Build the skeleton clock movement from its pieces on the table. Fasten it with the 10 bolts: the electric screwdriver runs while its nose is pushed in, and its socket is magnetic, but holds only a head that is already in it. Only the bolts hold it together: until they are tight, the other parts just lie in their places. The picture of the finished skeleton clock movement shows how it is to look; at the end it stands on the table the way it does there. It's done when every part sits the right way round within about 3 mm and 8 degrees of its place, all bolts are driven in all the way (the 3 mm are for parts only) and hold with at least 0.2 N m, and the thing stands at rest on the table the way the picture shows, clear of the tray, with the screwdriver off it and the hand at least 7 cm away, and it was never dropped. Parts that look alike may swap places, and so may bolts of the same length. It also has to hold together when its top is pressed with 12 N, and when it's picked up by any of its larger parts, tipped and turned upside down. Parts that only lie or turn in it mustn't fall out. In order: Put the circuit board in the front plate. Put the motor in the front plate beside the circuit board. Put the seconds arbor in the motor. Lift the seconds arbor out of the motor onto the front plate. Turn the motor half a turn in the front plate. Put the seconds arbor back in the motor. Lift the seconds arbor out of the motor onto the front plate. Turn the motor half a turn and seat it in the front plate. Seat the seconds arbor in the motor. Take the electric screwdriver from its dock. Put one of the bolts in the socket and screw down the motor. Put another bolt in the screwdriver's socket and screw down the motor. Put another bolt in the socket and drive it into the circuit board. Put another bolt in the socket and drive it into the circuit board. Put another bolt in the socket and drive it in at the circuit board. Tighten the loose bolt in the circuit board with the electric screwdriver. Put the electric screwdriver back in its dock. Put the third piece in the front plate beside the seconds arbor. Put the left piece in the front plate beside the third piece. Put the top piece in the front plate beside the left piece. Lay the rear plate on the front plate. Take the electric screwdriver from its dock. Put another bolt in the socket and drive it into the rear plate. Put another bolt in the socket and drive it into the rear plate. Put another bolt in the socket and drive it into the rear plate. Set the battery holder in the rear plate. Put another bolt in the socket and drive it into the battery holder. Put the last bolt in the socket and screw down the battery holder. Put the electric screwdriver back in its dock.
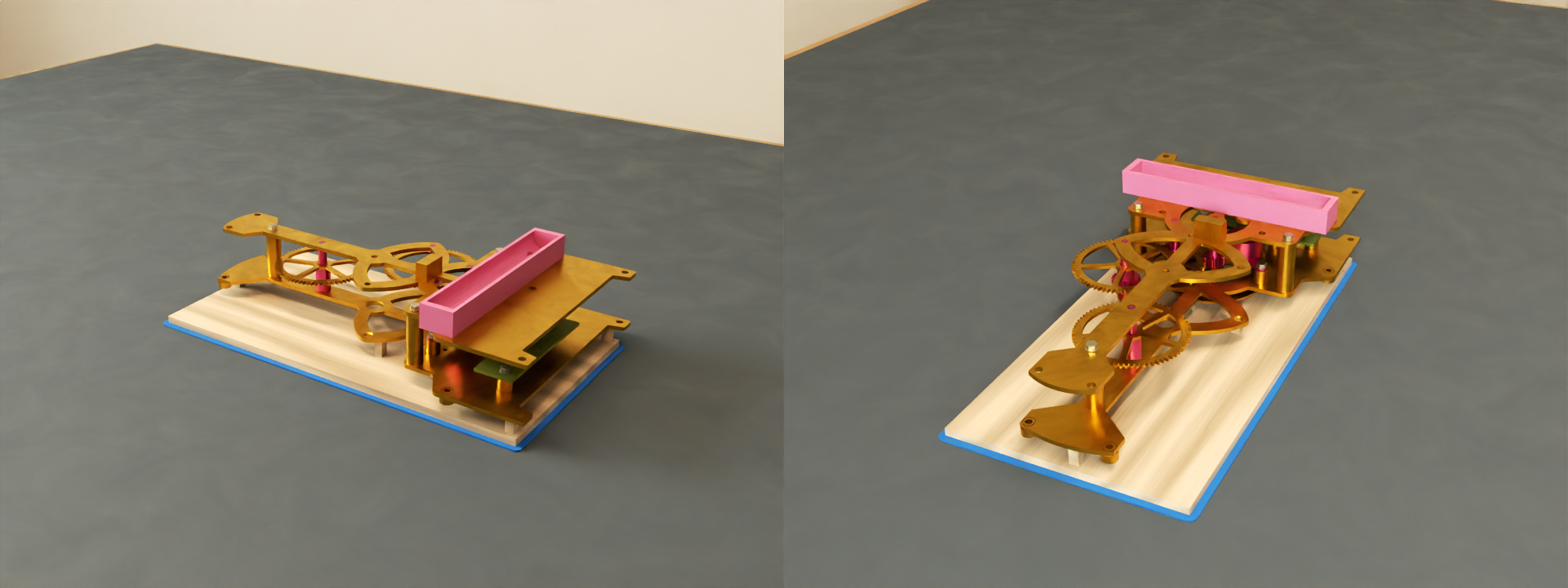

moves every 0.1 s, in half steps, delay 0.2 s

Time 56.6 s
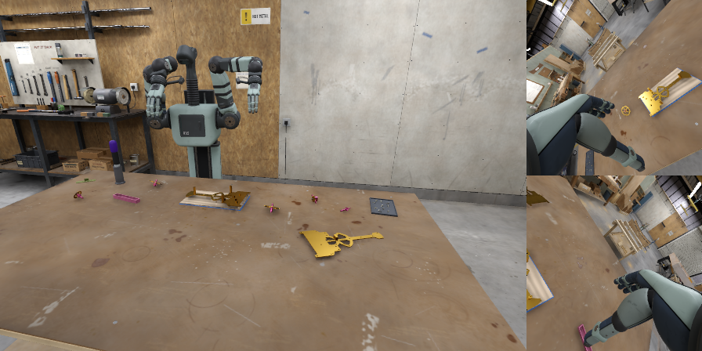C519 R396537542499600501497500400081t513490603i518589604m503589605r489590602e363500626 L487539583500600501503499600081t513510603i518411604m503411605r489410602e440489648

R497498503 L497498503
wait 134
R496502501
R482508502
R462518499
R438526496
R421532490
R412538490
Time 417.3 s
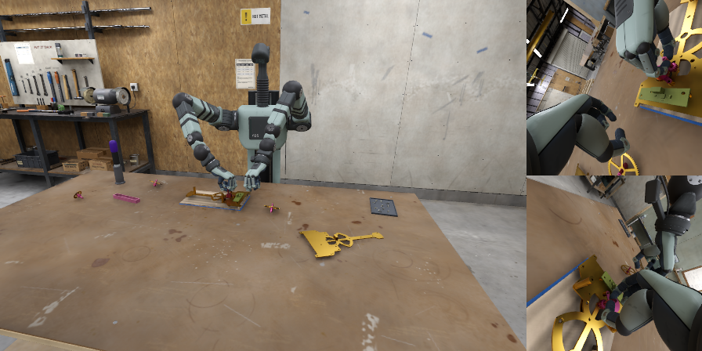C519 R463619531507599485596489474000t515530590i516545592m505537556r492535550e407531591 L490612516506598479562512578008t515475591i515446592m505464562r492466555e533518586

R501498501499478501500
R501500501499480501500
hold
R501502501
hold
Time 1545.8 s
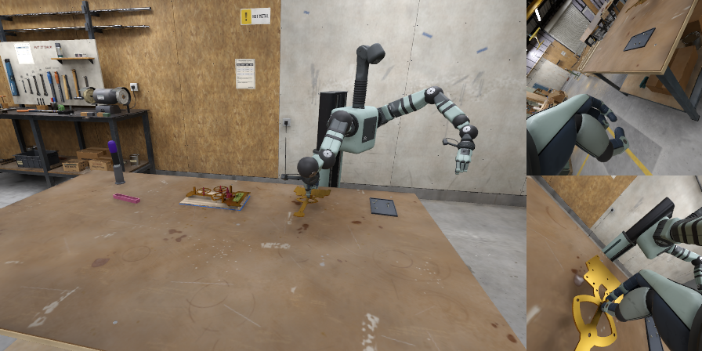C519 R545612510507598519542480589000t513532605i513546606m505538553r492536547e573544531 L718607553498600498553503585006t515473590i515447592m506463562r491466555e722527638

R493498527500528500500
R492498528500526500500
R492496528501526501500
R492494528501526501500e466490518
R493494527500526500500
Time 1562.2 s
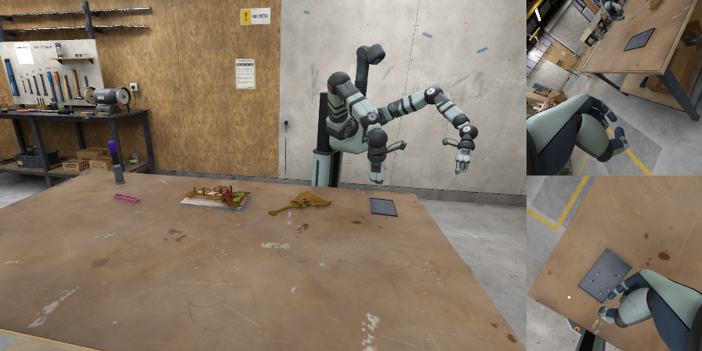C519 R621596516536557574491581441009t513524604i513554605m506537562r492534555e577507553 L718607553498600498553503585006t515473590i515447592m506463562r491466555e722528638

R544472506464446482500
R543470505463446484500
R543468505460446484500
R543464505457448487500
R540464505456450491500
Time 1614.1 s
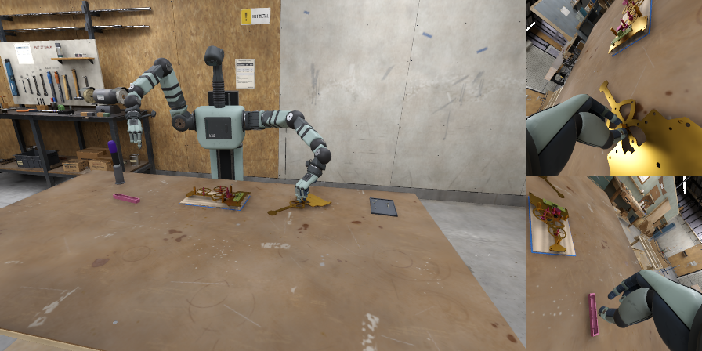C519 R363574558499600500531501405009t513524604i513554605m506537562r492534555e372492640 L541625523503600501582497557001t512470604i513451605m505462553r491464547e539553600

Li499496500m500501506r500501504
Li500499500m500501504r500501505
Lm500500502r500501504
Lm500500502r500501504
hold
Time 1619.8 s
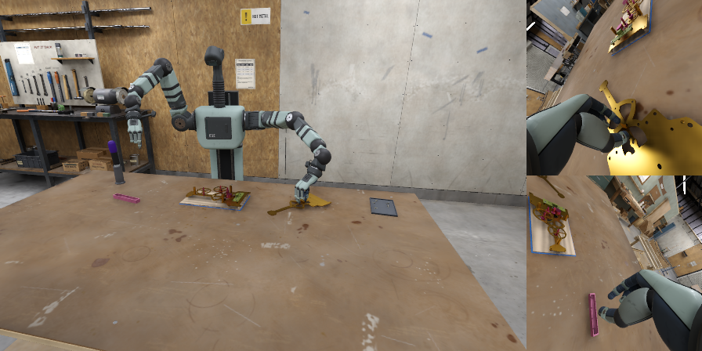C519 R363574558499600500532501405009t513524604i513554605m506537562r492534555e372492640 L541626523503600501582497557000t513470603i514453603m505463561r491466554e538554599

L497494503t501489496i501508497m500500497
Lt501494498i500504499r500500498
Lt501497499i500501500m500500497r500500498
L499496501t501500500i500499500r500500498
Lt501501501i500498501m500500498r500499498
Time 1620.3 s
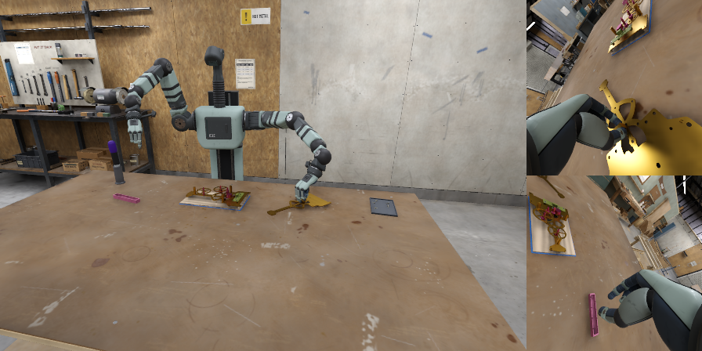C519 R363574558499600501532501405009t513524604i513554605m506537562r492534555e372492640 L541625523503600501582497557000t513469603i514453604m506463557r491466551e538554599

Lt500502501i500497501r500499499
Lt500500501m500500501r500499501
L497500503t499505501i499495501m500500507r500501505
Lr500501505
Lt500504500r500501504
Lt500503500r500500502
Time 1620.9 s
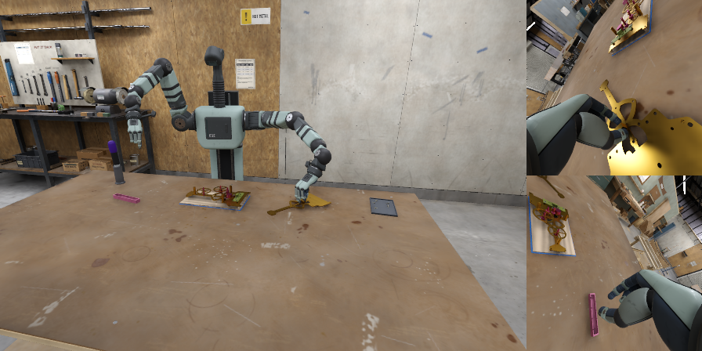C519 R363574558499600500531501405009t513524604i513554605m506537562r492534555e372492640 L540625523503600501582497557004t513473604i513447605m506464560r491466553e538554599

hold
Lt500502500
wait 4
Li500501500
hold
hold
Lt500499501
hold
Lt500499500i499501500
hold
Li500499500
hold
hold
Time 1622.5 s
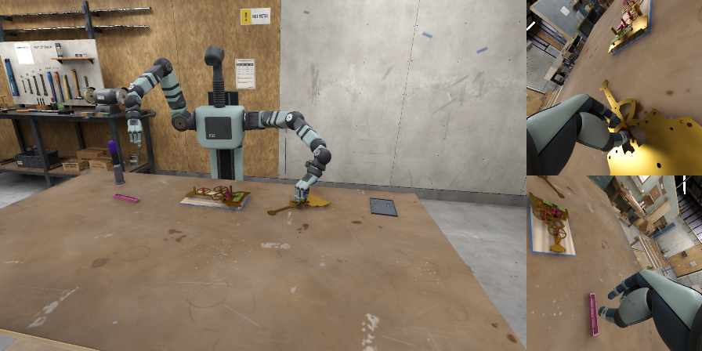C519 R363574558499600500531501405009t513524604i513554605m506537562r492534555e372492640 L541625523503600501582497557008t513475604i513446605m506463563r491466555e538554599

hold
hold
hold
Lt501500500
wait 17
Li499499500
hold
hold
Lt501499500
hold
hold
hold
hold
hold
hold
hold
hold
hold
hold
Li500500499
hold
Li500501500
Li500500501
hold
hold
hold
hold
hold
hold
hold
hold
hold
hold
hold
Lt500499500
hold
hold
hold
hold
Lt500500499
hold
hold
Lt500500501i500499499
hold
hold
Li500500501
Lt500501500
hold
hold
hold
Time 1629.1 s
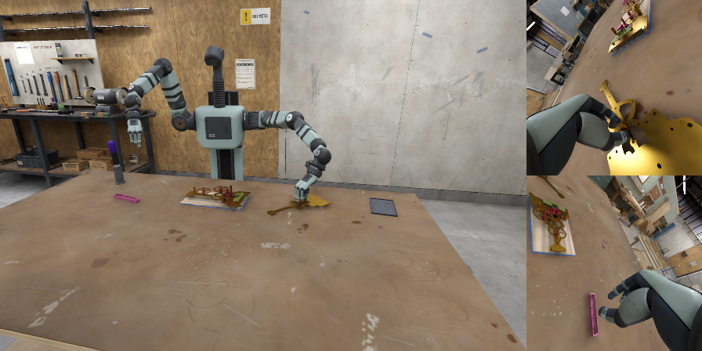C519 R363574558499600500531501405009t513524604i513554605m506537562r492534555e372492640 L540625523503600501582497557008t512475605i513446606m506463563r491466555e538554599

L500498503
L500496503
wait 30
Lt500496500i500504500
Lt500495500i500506500
Lt500495500i500506500
Lt500495500i501506500
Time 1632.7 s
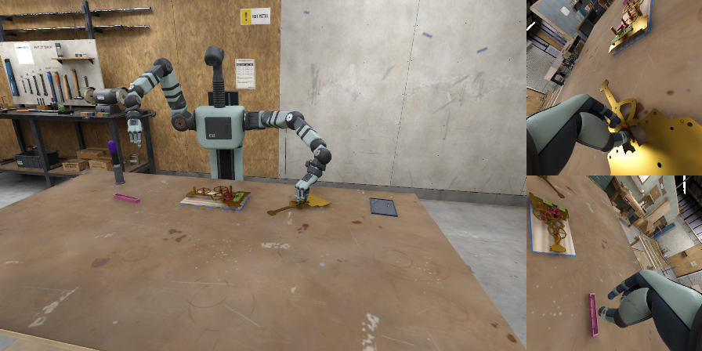C519 R363574558499600500531501405009t513524604i513554605m506537562r492534555e372492640 L541625523503600501582497557006t512474605i513448606m506463563r491466555e538554599

Lt500495500i501506500
Lt500499499i500503499
Lt501491497i502510496m500500499r500500499
Lt502483493i503518492m500500497r500500497
Lt503477490i505523488
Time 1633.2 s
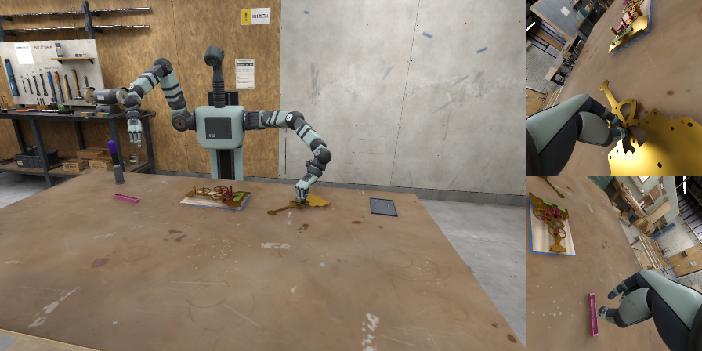C519 R363574558499600500531501405009t513524604i513554605m506537562r492534555e372492640 L541625523503600501582497557000t512470605i513453606m506463562r491466555e538554599

Lm500500497
Lm500500497r500500498
Li504522489r500500498
Lm500500497r500500498
Lr500500498
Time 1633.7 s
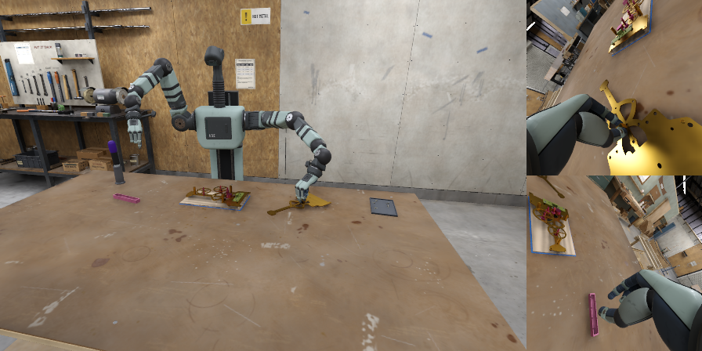C519 R363574558499600501531501405009t513524604i513554605m506537562r492534555e372492640 L541625523503600501582497557000t512469604i514454605m506463557r491466551e538554599

Lm500500498r500499498
L497496503m500500498r500499498
L497490503500500497500m500500498r500499498
L499484501503500494500
L499476501504500493500m500499498r500499499
L497470503505500491500
L494466503505500491500t504477490r500499499
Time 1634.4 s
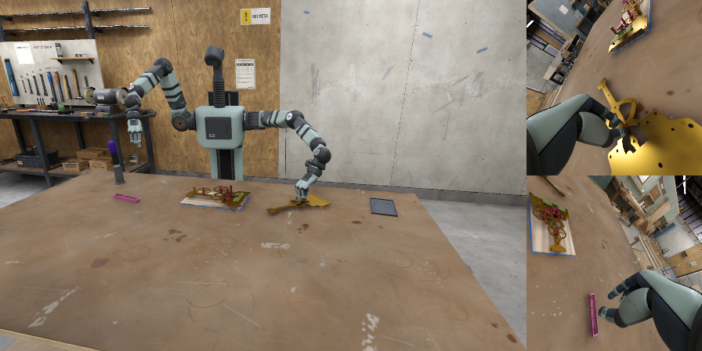C519 R363574558498600501532501405009t513524604i513554605m506537562r492534555e372492640 L541623523506600503582494557000t512469604i514455605m506463553r491465547e537551599

L496466501507500490500i504521489
L497468500507500490500
L497472500505500491500
L497482500t504477490i504520490
L497490503
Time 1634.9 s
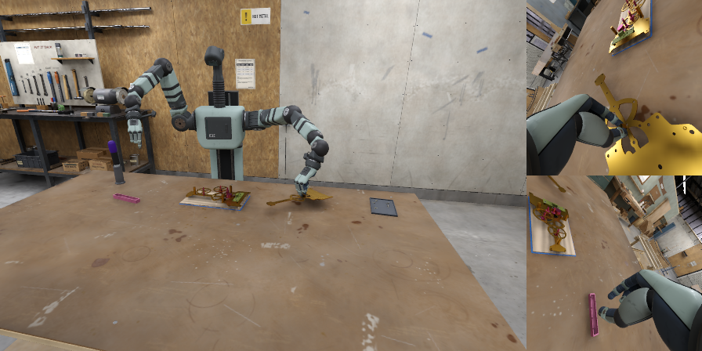C519 R363574558499600501531501405009t513524604i513554605m506537562r492534555e372492640 L541616523513599508581485557000t512470605i514455605m506462552r491464547e534545598

hold
hold
hold
hold
hold
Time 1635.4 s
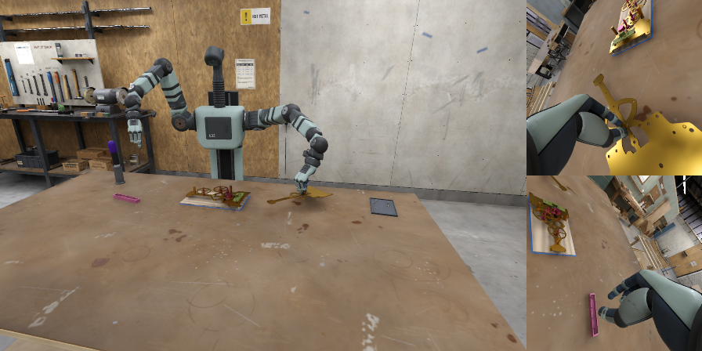C519 R363574558498600501532501405009t513524604i513554605m506537562r492534555e372492640 L541615523514599508581484557000t512470605i514455605m506462552r491464547e533545597

hold
hold
hold
hold
hold
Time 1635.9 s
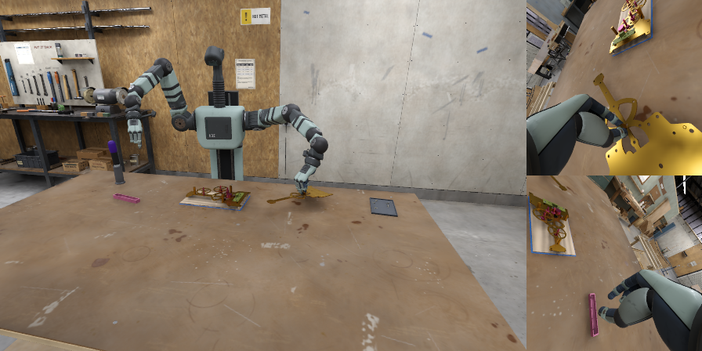C519 R363574558498600501531501405009t513524604i513554605m506537562r492534555e372492640 L541615523514599508581484557000t512470605i514455605m506462552r491464547e533545597

Lt505477489
hold
hold
hold
hold
hold
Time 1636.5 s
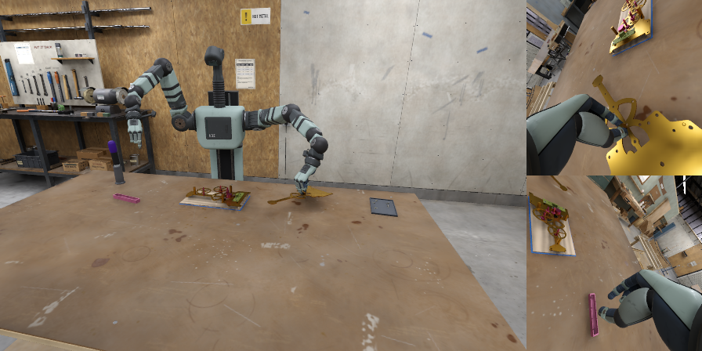C519 R363574558499600501531501405009t513524604i513554605m506537562r492534555e372492640 L541615523514599508581484557000t513470604i514455605m506462552r491464547e533545597

Lt503476490
hold
Lt503476489
hold
Lt504476489
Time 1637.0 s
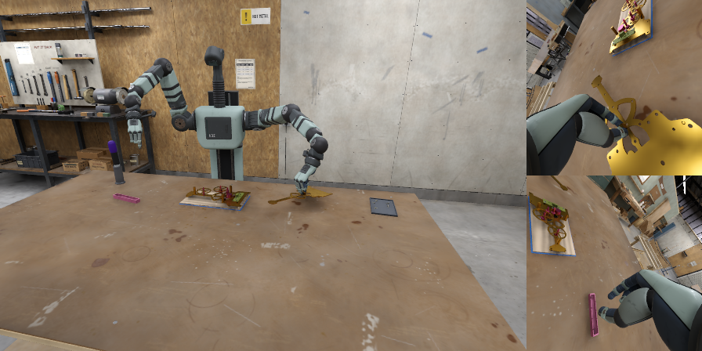C519 R363574558499600501531501405009t513524604i513554605m506537562r492534555e372492640 L541615523514599508581484557000t513470605i514455605m506462552r491464547e533545597

hold
hold
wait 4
Li504519491
hold
hold
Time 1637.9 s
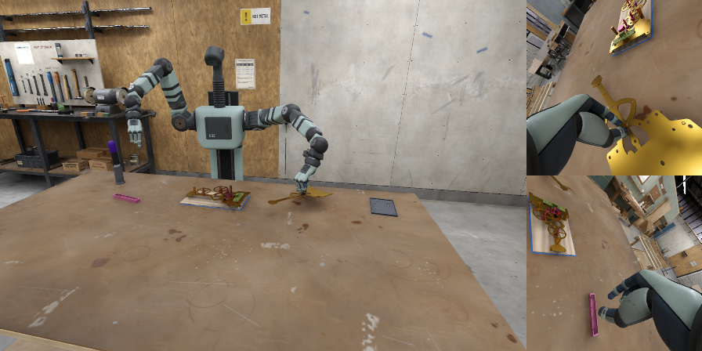C519 R363574558499600501531501405009t513524604i513554605m506537562r492534555e372492640 L541615523514599508581484557000t513470605i514455605m506462552r491464547e533545597

hold
hold
hold
hold
hold
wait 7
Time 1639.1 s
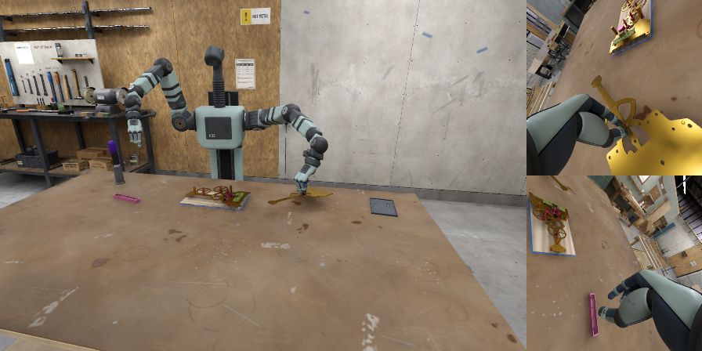C519 R363574558499600501531501405009t513524604i513554605m506537562r492534555e372492640 L541615523514599508581484557000t513470605i514455605m506462552r491464547e533545597

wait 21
Lt503476489
hold
hold
hold
hold
hold
hold
hold
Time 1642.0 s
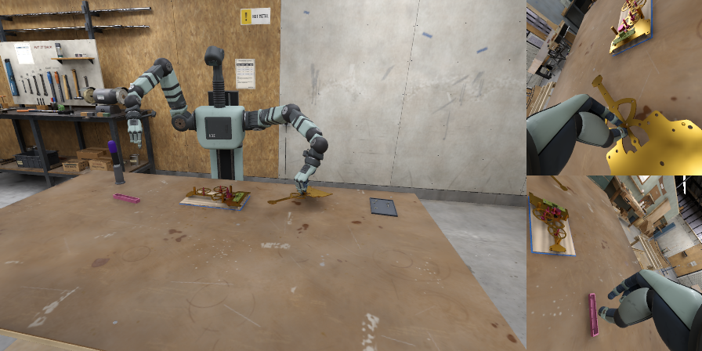C519 R363574558499600501531501405009t513524604i513554605m506537562r492534555e372492640 L541615523514599508581484557000t513469604i514455605m506462552r491464547e533545597

hold
hold
hold
hold
hold
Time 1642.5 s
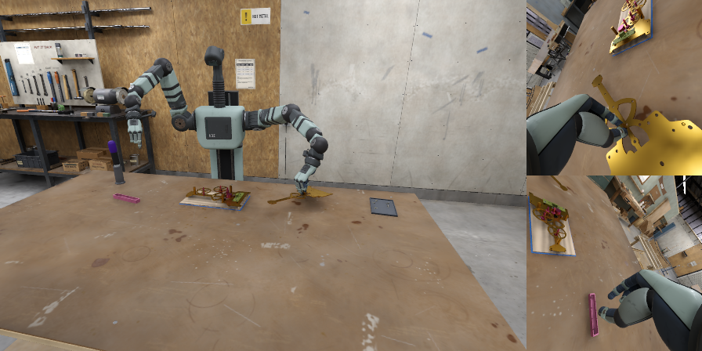C519 R363574558499600501531501405009t513524604i513554605m506537562r492534555e372492640 L541615523514599508581484557000t513469604i514455605m506462552r491464547e533545597

Lt504475489
hold
hold
Lt504476489
hold
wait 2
